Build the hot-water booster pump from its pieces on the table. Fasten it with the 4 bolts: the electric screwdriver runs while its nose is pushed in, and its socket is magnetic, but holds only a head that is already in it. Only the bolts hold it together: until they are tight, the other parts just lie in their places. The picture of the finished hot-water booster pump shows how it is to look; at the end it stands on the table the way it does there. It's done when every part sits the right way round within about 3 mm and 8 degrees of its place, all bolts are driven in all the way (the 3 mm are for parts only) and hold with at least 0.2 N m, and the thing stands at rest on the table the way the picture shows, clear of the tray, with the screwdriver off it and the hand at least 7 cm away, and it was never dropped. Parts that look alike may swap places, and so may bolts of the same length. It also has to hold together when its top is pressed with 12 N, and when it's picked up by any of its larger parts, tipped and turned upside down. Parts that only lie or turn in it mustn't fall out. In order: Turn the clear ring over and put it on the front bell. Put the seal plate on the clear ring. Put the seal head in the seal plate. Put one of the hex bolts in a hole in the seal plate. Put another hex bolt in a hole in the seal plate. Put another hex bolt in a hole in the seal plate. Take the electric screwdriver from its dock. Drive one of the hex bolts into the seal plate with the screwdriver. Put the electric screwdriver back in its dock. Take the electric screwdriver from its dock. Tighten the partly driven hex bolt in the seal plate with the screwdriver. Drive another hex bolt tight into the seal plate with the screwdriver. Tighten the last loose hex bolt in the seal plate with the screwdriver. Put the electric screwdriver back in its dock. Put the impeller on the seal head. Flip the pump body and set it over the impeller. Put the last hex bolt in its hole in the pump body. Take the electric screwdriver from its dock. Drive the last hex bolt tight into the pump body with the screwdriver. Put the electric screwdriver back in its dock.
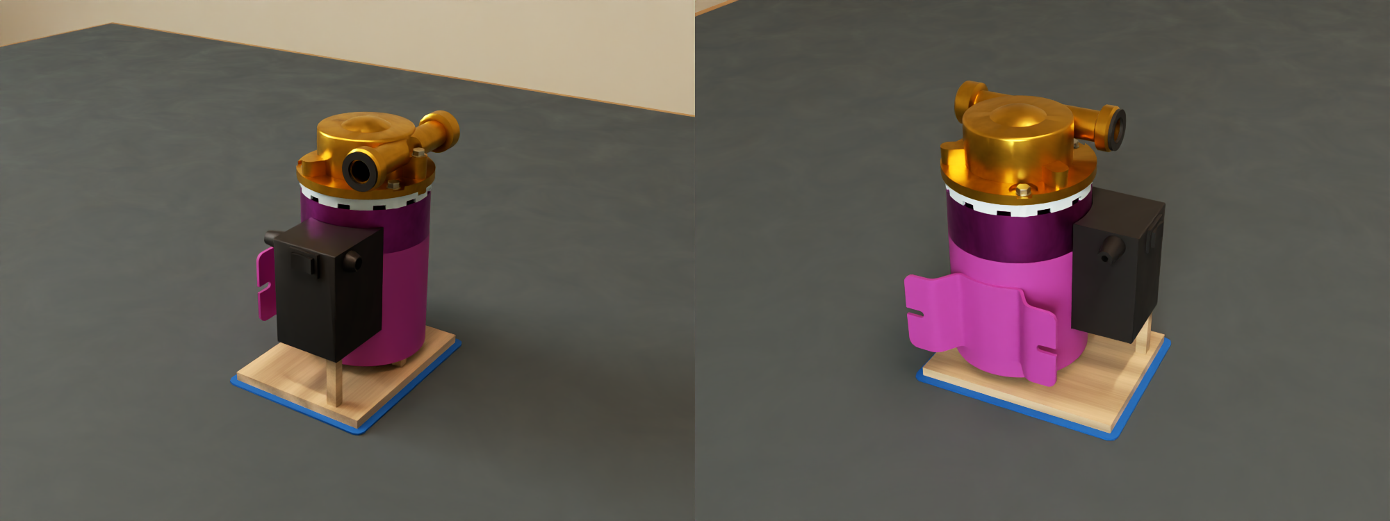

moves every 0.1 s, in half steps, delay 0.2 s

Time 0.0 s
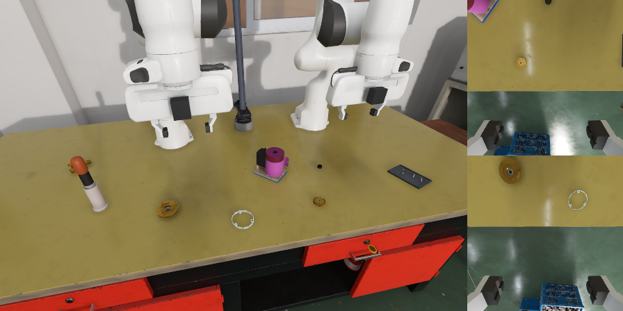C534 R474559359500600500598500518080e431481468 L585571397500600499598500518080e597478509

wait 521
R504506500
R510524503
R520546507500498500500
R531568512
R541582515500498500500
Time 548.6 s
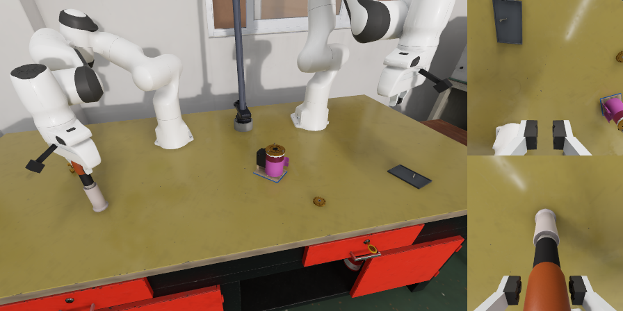C534 R383602387500600502413499550046e346528498 L622572418500600500416500446014e593477526

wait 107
R500496500498500500500
R498492500496500502500e498506506
R498490500496500504500
R500494500
hold
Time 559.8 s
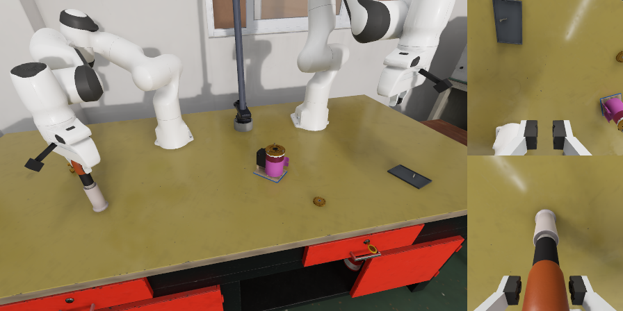C534 R383601387499600500413499550046e346529499 L622572418500600500416500446014e593477526

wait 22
R500498500500500500494
hold
hold
hold
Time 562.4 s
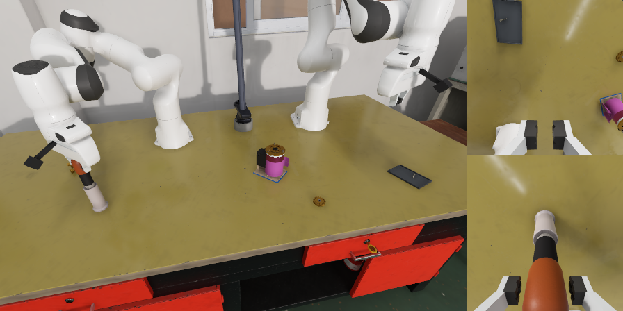C534 R383600387498600500413499550046e346528499 L622572418500600500416500446014e593477526

R500500500500500500494
hold
R500500500500500500494
hold
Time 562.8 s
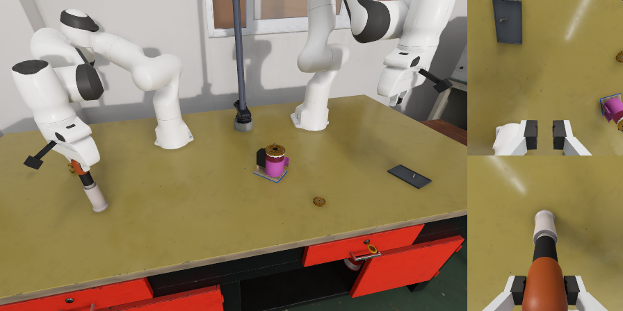C534 R383600387498600500413499550035e346528499 L622572418500600500416500446014e593477526

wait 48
R500494500
R498482500
R498462500
R496440500e505488510
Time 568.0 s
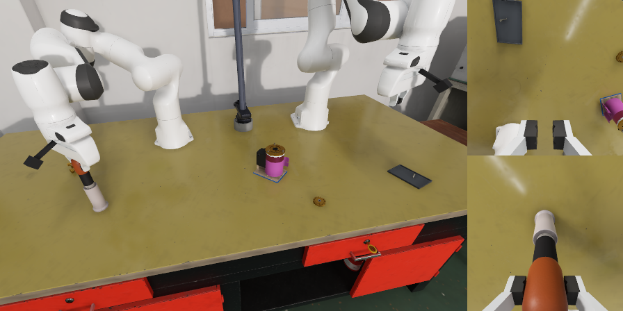C534 R383600387498600500413499550035e347528500 L622572418500600500416500446014e593477526

R496426500
R498422500
R502422498
R504422498
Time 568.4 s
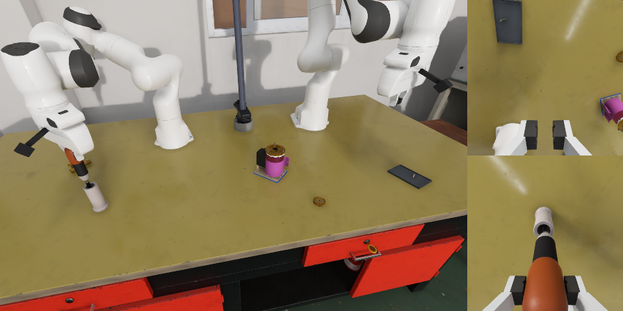C534 R382587387499600499413499550035e348525502 L622572418500600500416500446014e593477526

R520424505
R553434518
R580450527
R594470530
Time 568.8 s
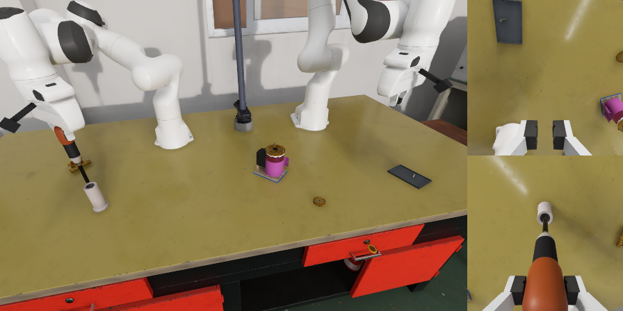C534 R385570388499600499413499550035e351520503 L622572418500600500416500446014e593477526

R602484531
R606492531
R606496529
R604498531
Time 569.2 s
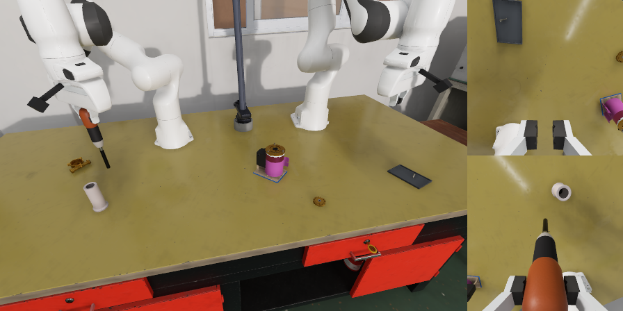C534 R406565394498600500413498550035e352516501 L622572418500600500416500446014e593477526

R602500533
R600498531
R602496529
R606494529e523470452
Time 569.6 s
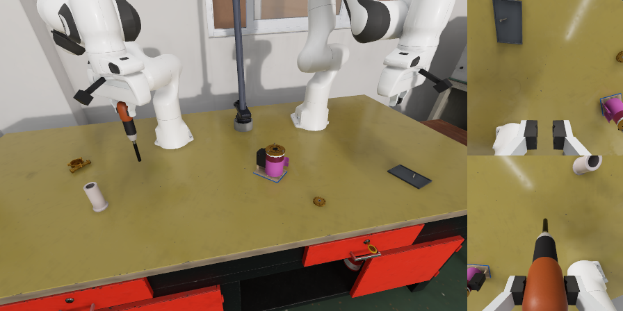C534 R428564401498600500413498550035e354513494 L622572418500600500416500446014e593477526

R610494529
R608496527502500498500e536462445
R608494523
R607492519500498498500e552458444
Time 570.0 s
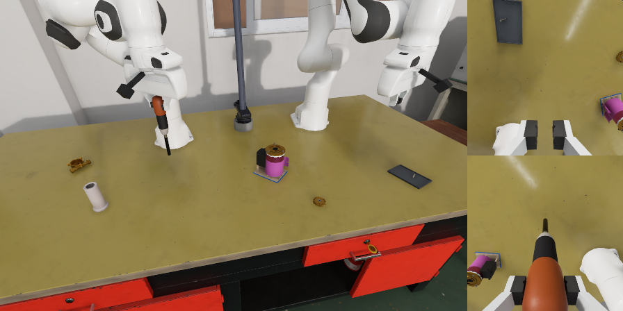C534 R451563408498600500413498550035e361505483 L622572418500600500416500446014e593477526

R609490517
R613488516e571456451
R613486516500500496500
R609486517
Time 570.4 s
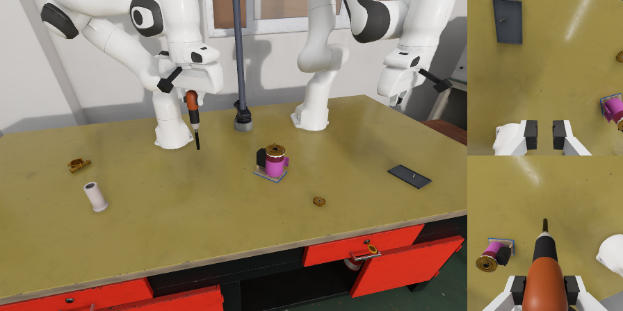C534 R474562412498600500413498550035e374496471 L622572418501600500416500446014e593477526

R606486519e582462474
R604484521
R604488519
R605496515e600470497
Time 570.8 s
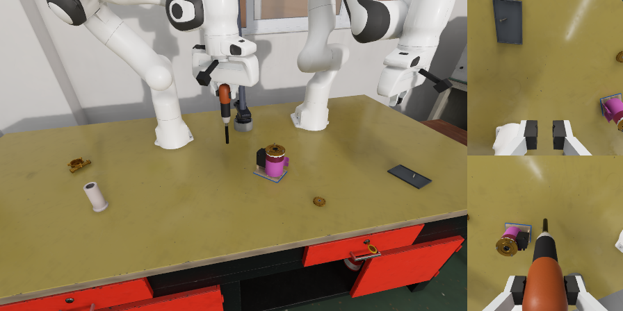C534 R498559416499600500413499550035e392487465 L622572418500600500416500446014e593477526

R603508513
R593524512
R569534507
R538538505e555490520
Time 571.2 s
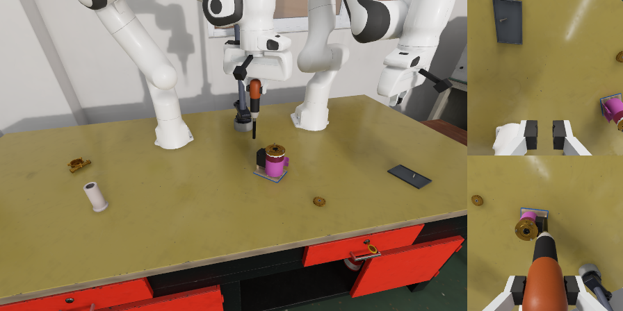C534 R520560420499600501413499550035e415482465 L622572418501600500416500446014e593477526

R514530501
L500500500
R500502496
hold
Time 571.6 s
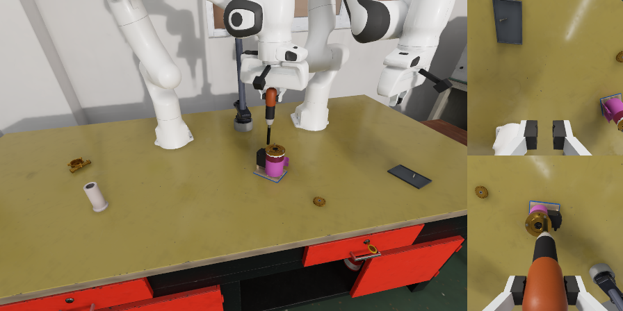C534 R527567421500600500413500550035e423480468 L622572418500600500416500446014e593477526

hold
L500500500
hold
hold
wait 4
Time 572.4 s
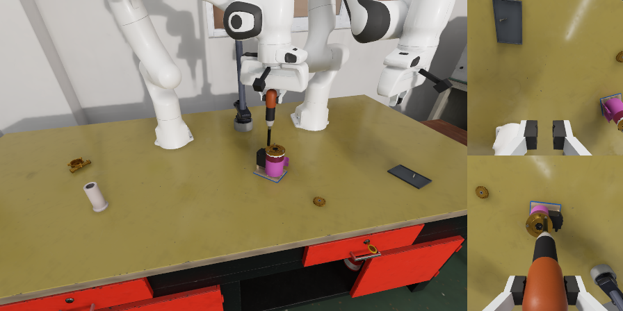C534 R527567421500600500413500550035e423480468 L622572418500600500416500446014e593477526

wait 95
R500500500
R500510502
R500526504e505502492
R500530506
R500518504
hold
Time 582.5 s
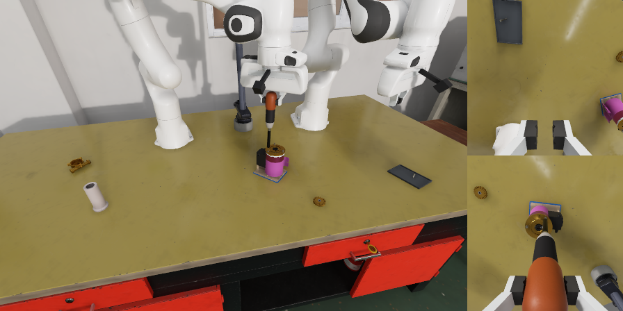C534 R527571421500600500413500550035e424480468 L622572418500600500416500446014e593477526

hold
R500498500
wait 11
R500500500
R500508500
R500514500
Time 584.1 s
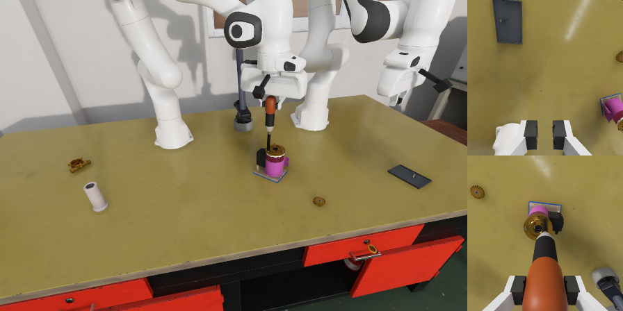C534 R527572422500600500413500550035e424480468 L622572418500600500416500446014e593477526

R500516500
R500518500
R498516500
R498514502
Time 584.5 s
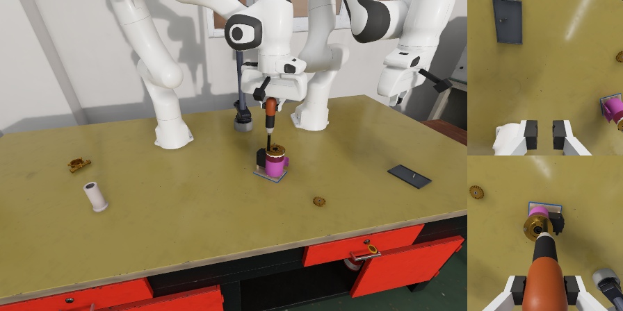C534 R528574421499600500413500550035e426480469 L622572418500600500416500446014e593477526

R498512502
R496510498
hold
R496512504504500502504
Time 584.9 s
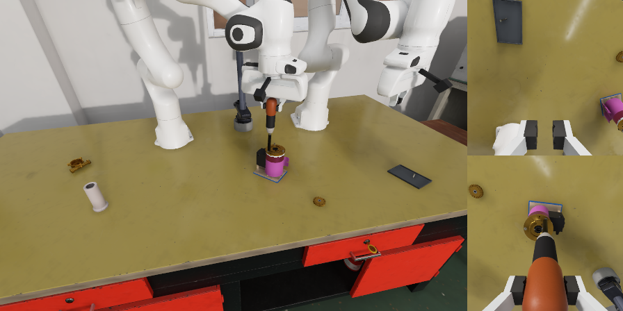C534 R528574421501600499413501550035e425480468 L622572418500600500416500446014e593477526

hold
R500510500
hold
hold
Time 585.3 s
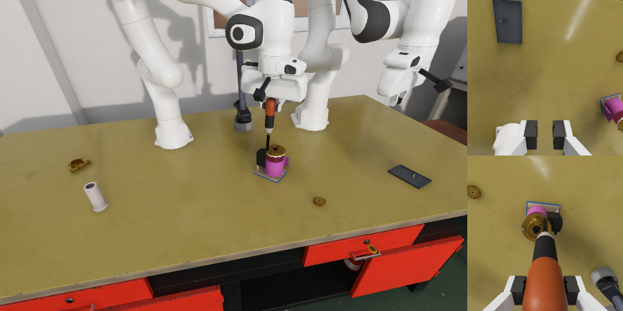C534 R528574422500600502413499550035e426480468 L622572418500600500416500446014e593477526

hold
R502512500
hold
hold
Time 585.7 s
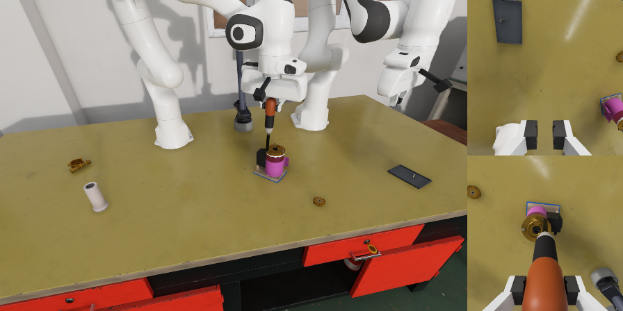C534 R528574422499600501413499550035e426480468 L622572418500600500416500446014e593477526

hold
R498510502
hold
R496510498
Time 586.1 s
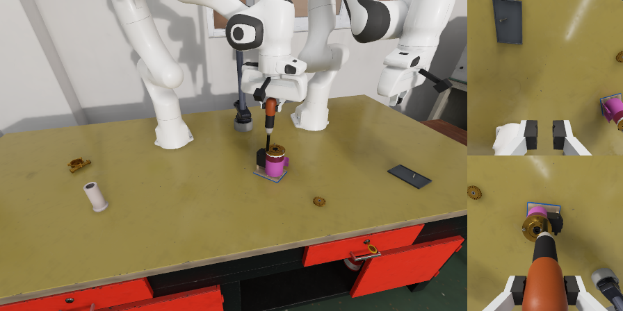C534 R528574422499600502413499550035e426480468 L622572418500600500416500446014e593477526

hold
R500512502
hold
R498510498
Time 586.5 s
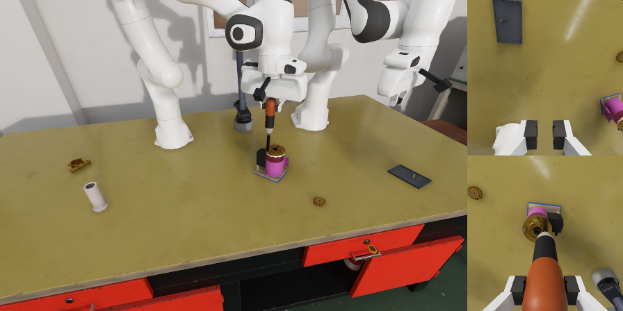C534 R528574422499600501413499550035e426480468 L622572418500600500416500446014e593477526

hold
R498512504
hold
hold
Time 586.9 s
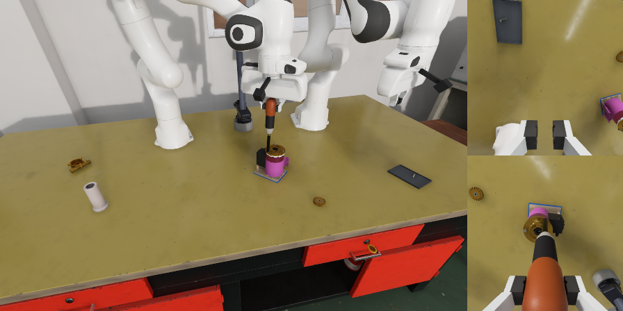C534 R528574422498600500413498550035e426480468 L622572418500600500416500446014e593477526

hold
hold
hold
hold
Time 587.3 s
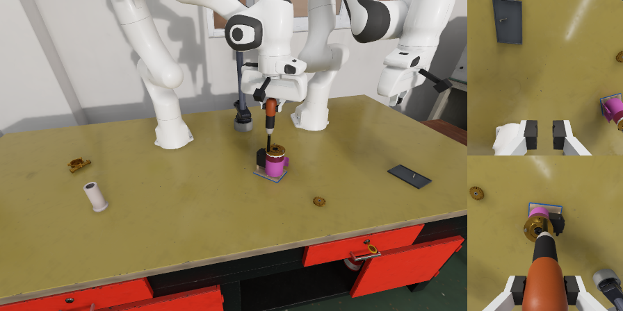C534 R527574422498600500413498550035e426480469 L622572418500600500416500446014e593477526

Re431554374
hold
hold
R500508506
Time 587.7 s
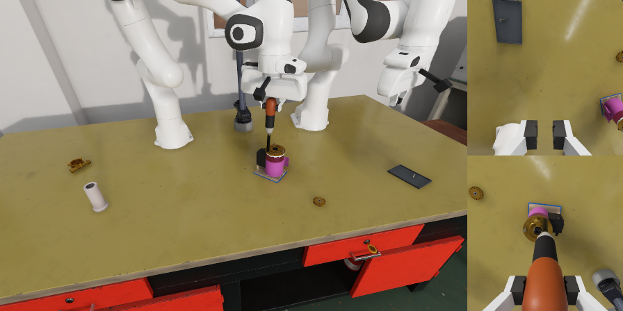C534 R527574421500600500414500550035e418487454 L622572418501600500416500446014e593477526

hold
R498510498
hold
R500510500
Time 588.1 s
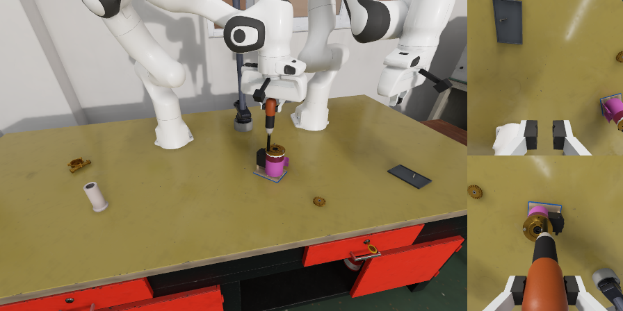C534 R528575422500600501413499550035e417487452 L622572418500600500416500446014e593477526

hold
R498512500
hold
hold
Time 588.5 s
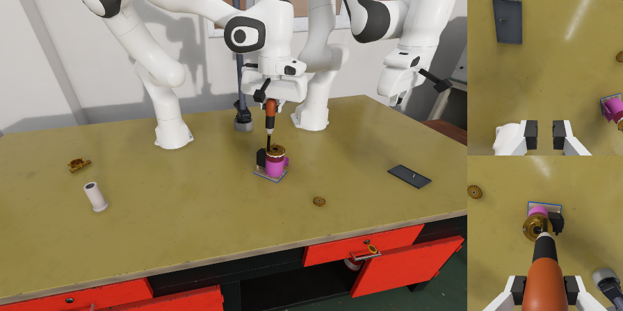C534 R528575422499600501413499550035e418487452 L622572418500600500416500446014e593477526

R498510500
hold
hold
R500508498
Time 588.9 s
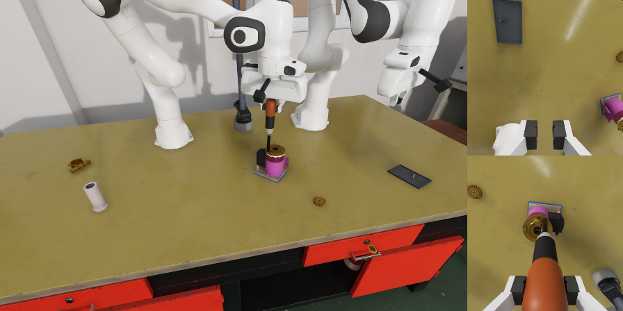C534 R528575422500600501413499550034e418487452 L622572418500600500416500446014e593477526

R500508498
R500510500
hold
R498510500
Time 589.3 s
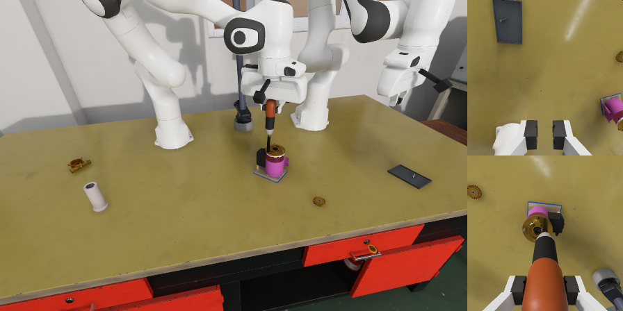C534 R528576422499600501413499550034e418487452 L622572418500600500416500446014e593477526

hold
hold
hold
hold
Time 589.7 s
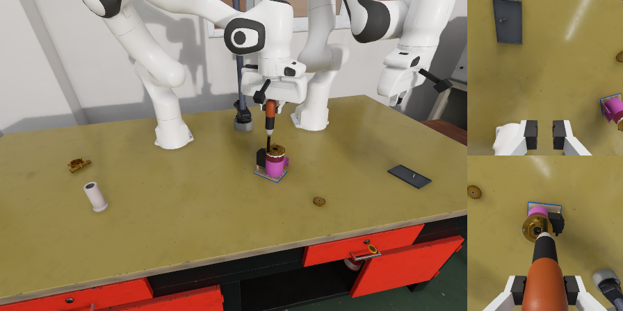C534 R528576422499600501413499549034e418487452 L622572418500600500416500446014e593477526

hold
R500510500
hold
hold
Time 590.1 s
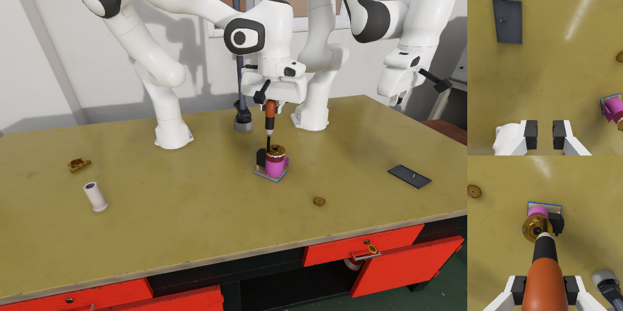C534 R528576422499600501413499550034e418487452 L622572418500600500416500446014e593477526

hold
hold
hold
hold
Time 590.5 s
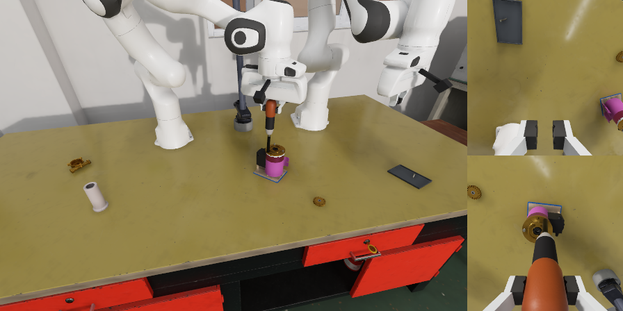C534 R528576422499600501413499550034e418487452 L622572418500600500416500446014e593477526

hold
hold
hold
hold
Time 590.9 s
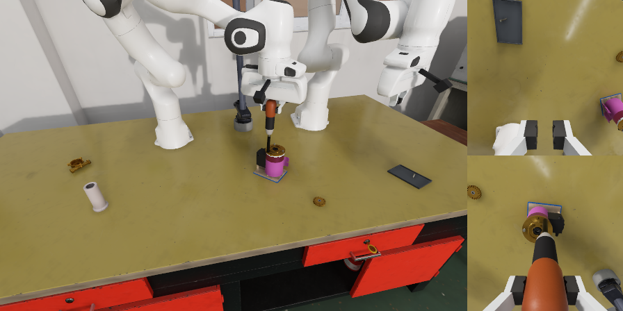C534 R528576422499600501413499550034e418487452 L622572418500600500416500446014e593477526

Re484522467
hold
R498512498
hold
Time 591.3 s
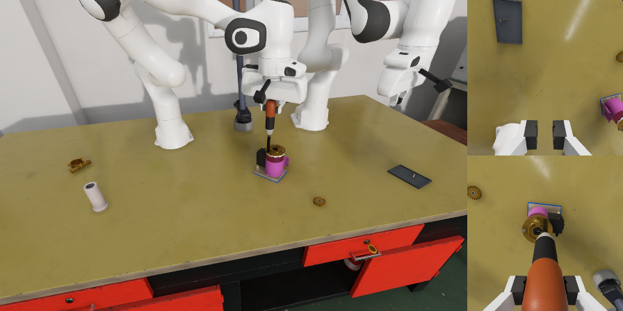C534 R528576422499600500413499550034e416490449 L622572418500600500416500446014e593477526

hold
hold
hold
hold
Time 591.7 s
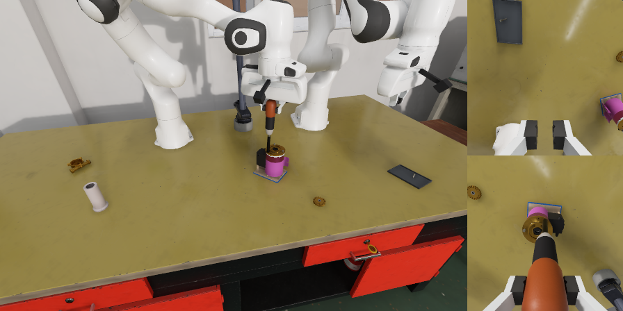C534 R528576422499600501413499550034e416490448 L622572418500600500416500446014e593477526

hold
hold
hold
hold
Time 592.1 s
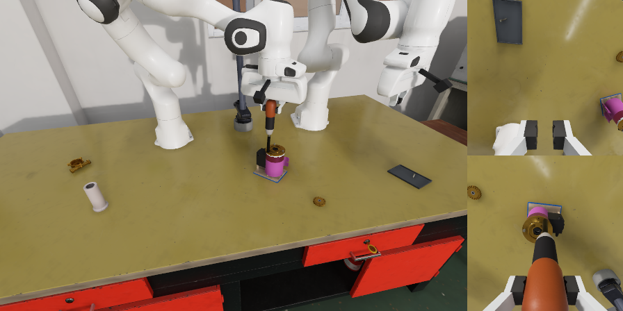C534 R528576422499600501413499550034e416490448 L622572418500600500416500446014e593477526

hold
hold
hold
hold
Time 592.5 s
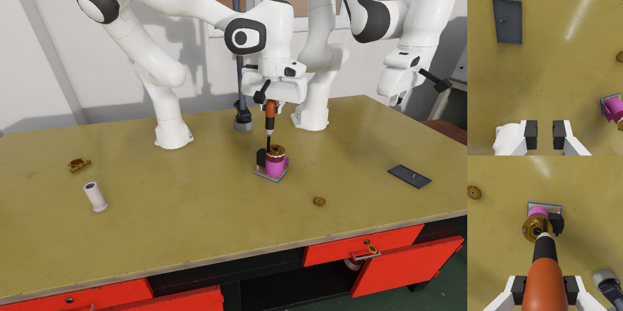C534 R528576422499600501413499550034e416490448 L622572418500600500416500446014e593477526

hold
hold
hold
hold
hold
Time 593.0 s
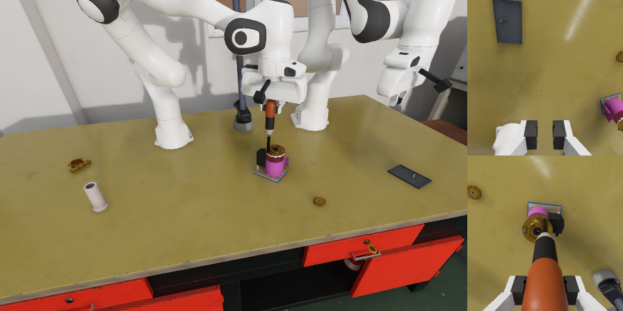C534 R528576422499600501413499550034e416490448 L622572418500600500416500446014e593477526

hold
hold
hold
hold
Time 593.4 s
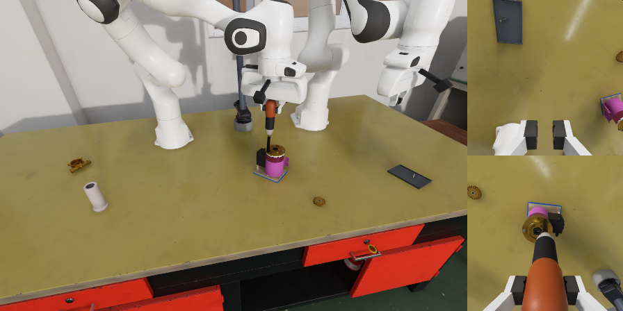C534 R528576422499600501413499550034e416490448 L622572418500600500416500446014e593477526

hold
hold
hold
hold
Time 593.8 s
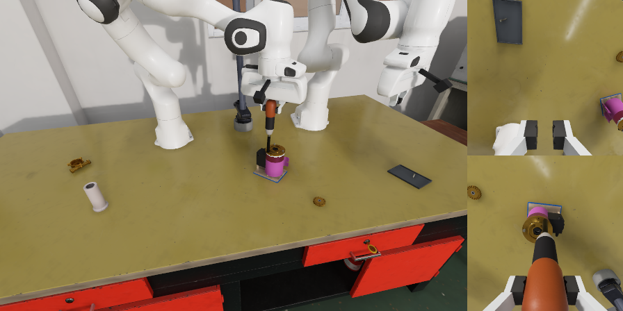C534 R528576422499600501413499550034e416490448 L622572418500600500416500446014e593477526

hold
hold
hold
hold
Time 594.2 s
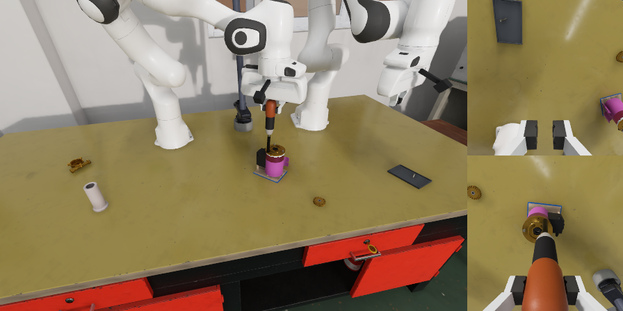C534 R528576422499600501413499550034e416490448 L622572418500600500416500446014e593477526

hold
hold
hold
hold
